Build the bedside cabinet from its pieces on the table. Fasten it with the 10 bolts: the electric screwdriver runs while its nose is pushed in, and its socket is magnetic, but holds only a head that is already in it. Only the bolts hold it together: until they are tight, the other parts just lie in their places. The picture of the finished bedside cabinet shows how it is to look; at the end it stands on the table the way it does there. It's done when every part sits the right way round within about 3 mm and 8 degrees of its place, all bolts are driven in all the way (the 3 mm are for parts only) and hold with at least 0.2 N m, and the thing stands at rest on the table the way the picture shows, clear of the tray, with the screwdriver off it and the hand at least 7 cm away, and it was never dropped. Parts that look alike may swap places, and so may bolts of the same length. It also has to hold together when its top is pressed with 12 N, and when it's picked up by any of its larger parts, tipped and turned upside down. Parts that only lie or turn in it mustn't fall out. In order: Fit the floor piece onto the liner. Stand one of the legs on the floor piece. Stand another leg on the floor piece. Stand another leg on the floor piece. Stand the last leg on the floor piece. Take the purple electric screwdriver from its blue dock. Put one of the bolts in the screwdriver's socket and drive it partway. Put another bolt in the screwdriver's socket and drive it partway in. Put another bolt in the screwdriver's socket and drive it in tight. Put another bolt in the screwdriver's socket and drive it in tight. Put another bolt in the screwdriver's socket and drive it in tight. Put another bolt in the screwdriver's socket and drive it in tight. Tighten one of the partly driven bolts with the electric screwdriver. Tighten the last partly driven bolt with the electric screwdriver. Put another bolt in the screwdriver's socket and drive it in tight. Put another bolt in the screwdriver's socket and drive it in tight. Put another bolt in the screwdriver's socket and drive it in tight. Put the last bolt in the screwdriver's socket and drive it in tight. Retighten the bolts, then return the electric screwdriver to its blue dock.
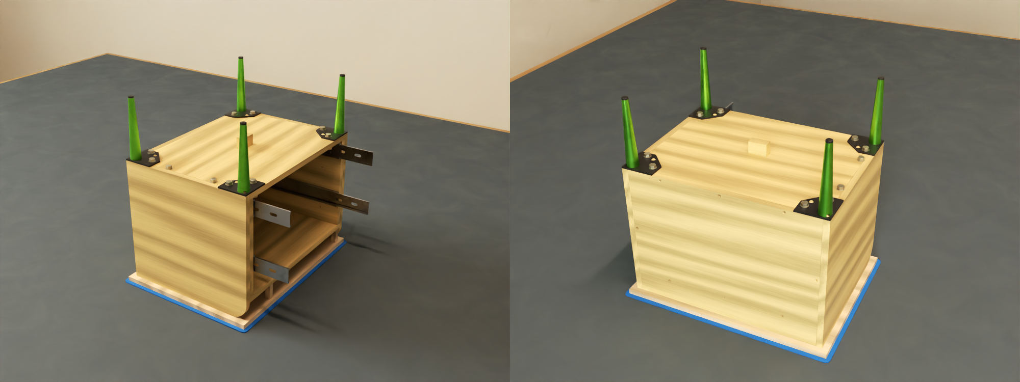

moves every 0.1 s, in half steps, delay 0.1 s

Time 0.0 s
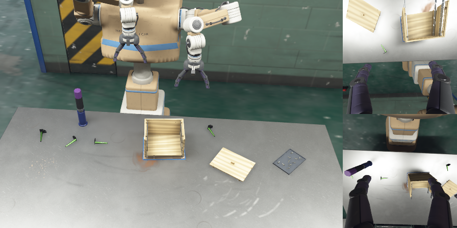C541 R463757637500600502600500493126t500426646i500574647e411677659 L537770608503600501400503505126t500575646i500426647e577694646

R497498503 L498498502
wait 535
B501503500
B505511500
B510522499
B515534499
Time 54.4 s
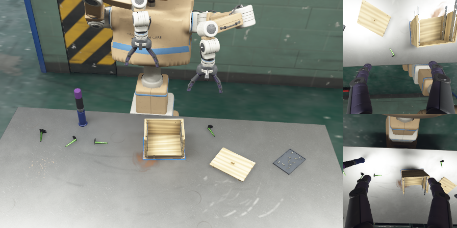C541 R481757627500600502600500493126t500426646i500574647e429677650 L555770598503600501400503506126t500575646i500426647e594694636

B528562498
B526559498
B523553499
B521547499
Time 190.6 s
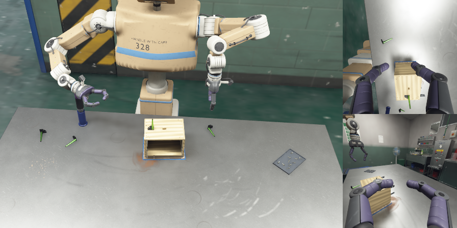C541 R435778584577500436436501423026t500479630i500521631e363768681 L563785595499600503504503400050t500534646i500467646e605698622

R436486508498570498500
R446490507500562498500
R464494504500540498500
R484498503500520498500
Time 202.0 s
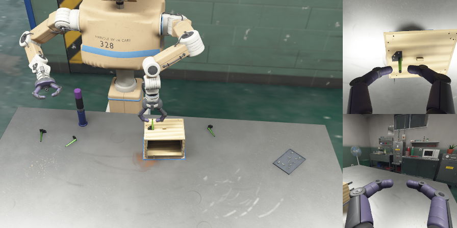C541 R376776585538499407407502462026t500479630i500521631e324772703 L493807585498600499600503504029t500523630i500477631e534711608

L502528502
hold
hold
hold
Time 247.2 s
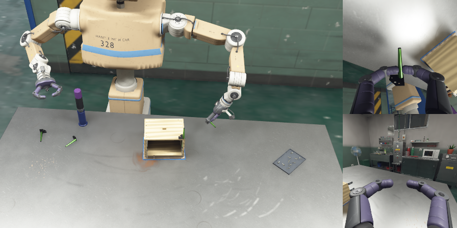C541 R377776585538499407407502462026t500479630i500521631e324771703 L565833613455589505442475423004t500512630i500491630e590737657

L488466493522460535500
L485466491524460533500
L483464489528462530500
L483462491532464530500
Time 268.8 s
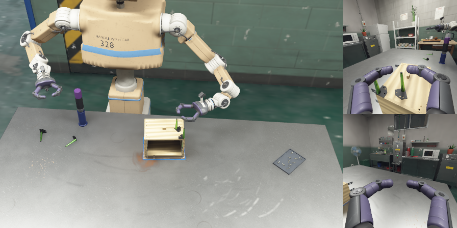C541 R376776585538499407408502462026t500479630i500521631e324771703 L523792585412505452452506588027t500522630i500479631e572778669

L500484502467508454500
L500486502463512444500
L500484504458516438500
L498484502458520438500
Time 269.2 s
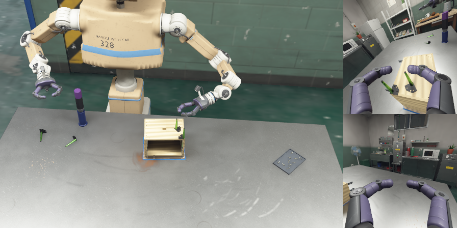C541 R376776585538499407407502462026t500479630i500521631e324772702 L523791586414524455467541585030t500523630i500477631e577773670

L498484502460524438500
L498484502462528438500
L496486502465534440500
L494490502469536444500
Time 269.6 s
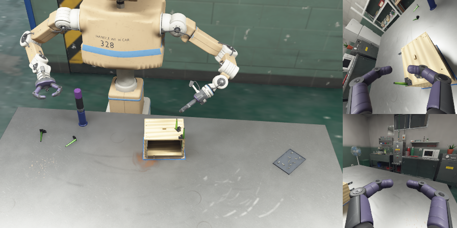C541 R376776585538499407407502462026t500479630i500521631e324772703 L522790587423548459506569572030t500523630i500477631e583763666

L490492501469540442500e513442445
L490492499471544444500e507442440
L490492499475548445500e496448430
L490494499479548447500e482458427
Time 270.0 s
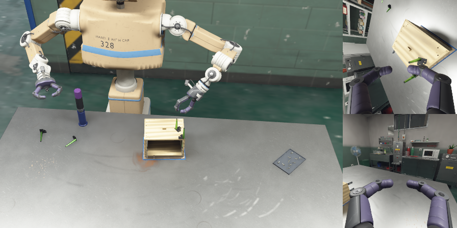C541 R376776585538499407407502462026t500479630i500521631e324772702 L521790587436570468553571547030t500523630i500477631e586751656

L488496501481552449500e474464423
L490498501483556451500e472448423
L494502500487558453500
L496502500491558452500
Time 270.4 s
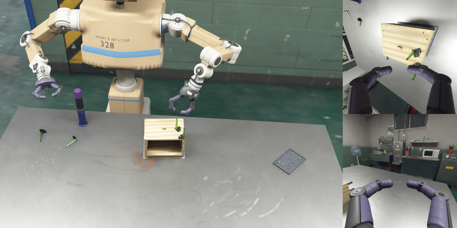C541 R376776585538499407407502462026t500479630i500521631e324772703 L521791587454586479586549511030t500523630i500477631e582742642

L496504500495562454500
L496504500500562456500
L496504502504564458500
L498504500506566460500
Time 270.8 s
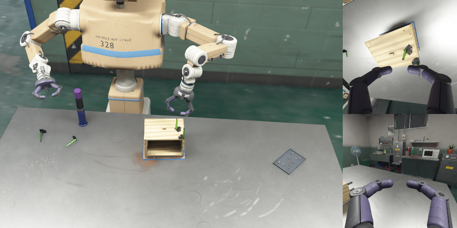C541 R376776585538499407407502462026t500479630i500521631e324772703 L522793586476597492593520469030t500523630i500477631e574727628

L498512500506554468500e433442454
L500522500505542476500e442456465
L502518502503524484500
hold
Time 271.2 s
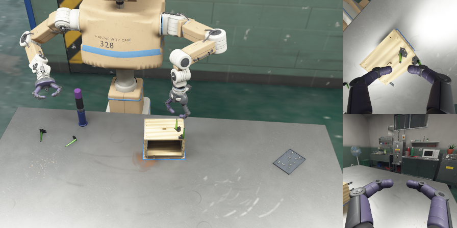C541 R376776585538499407407502462026t500479630i500521631e324772703 L523796586496600501578504438030t500523630i500477631e561714619

hold
hold
hold
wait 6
L500502502
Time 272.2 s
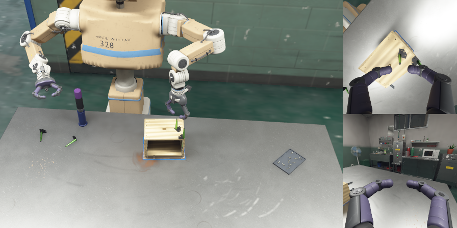C541 R376776585538499407407502462026t500479630i500521631e324771703 L523797586498600501578503437030t500523630i500477631e559714617

L500518504500502500500e496502498
L502538504e496504496
L502550504e494508494
L500550502e492508492
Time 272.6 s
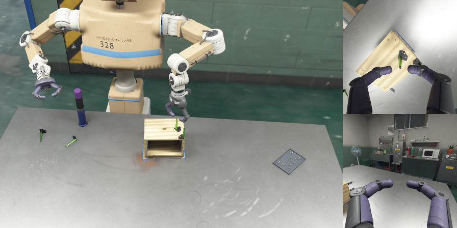C541 R376776585538499407407502462026t500479630i500521631e324772703 L523802586498600502577503436030t500523630i500477631e559714617

L500548502
L498540502498500502500
L500526502
hold
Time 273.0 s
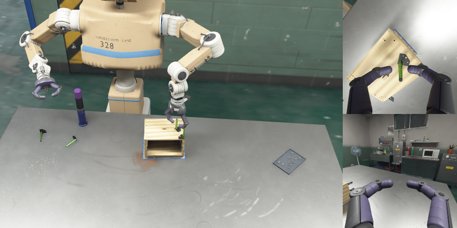C541 R376776585538499407407502462026t500479630i500521631e324772703 L522812586497600502577503436030t500523630i500477631e557717616

L502498502
hold
L500498502
hold
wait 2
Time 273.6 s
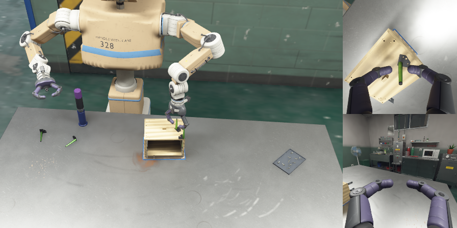C541 R376776585538499407407502462026t500479630i500521631e324772703 L523812586497600501577503436030t500523630i500477631e558718616

hold
Lt500498500i500502500
Lt500497499i500503499
L500496502t500493497i500509496
Lt500491496i500514493
Lt500489495i500517491
Lt500491496i500514493
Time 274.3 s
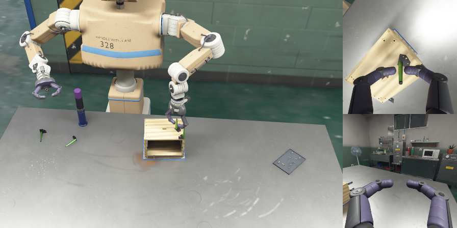C541 R376776585538499407407502462026t500479630i500521631e324772703 L522812586497600501577503436010t500515627i500488626e558718616

Lt500492498i500510497
hold
Lt500493498i500509497
Lt500495498i500507498
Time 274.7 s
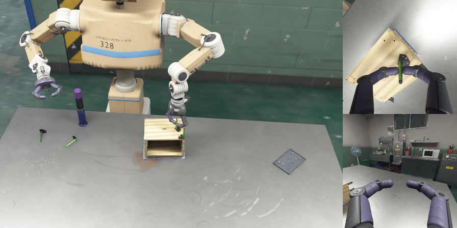C541 R376776585538499407407502462026t500479630i500521631e324772703 L522812586497600501577503436004t500512627i500491626e558718616

Lt500495498
Lt500496499i500506498
Lt500492496i500511494
Lt500491495i500514492
Lt500489495i500515491
L500500502
Li500516491
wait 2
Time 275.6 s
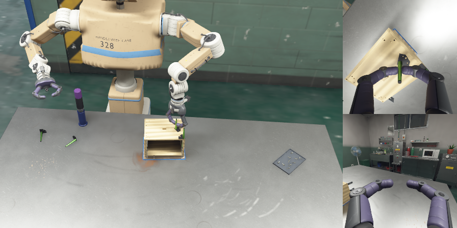C541 R376776585538499407407502462026t500479630i500521631e324772703 L522812586497600501577503436003t500510628i500490628e558718616

hold
L502502502i500516490
hold
hold
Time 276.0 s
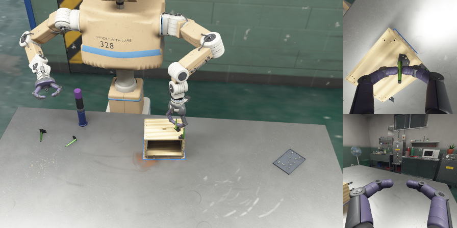C541 R376776585538499407407502462026t500479630i500521631e324772703 L522812586497600501577503436003t500510628i500490628e558718616

hold
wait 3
L502502502500500498500
hold
hold
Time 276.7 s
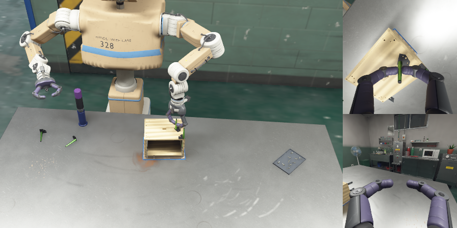C541 R376776585538499407407502462026t500479630i500521631e324772702 L522812586497600501577503436003t500510628i500490628e557718616

hold
hold
L502498502500506500500t500491495i500517489
L502484502500528500500
L502470502500548500500
